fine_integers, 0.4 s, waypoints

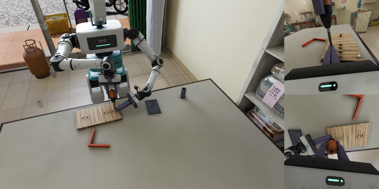R 476 -3 952, 0 0 -100, -23 -97 0, 38. L 473 9 819, 23 -94 -24, -97 -24 0, 2. Base. Camera 1398 -36 1761, -73 18 -66, 26 97 -2
47646,-275,95159,31197,-3697,-26,3752,47284,859,81904,15844,-12442,12341,160,0,0,0

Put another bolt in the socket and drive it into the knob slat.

47608,-280,95356,31197,-3686,-36,2754,47242,894,81839,15878,-12463,12316,960,0,-1,0
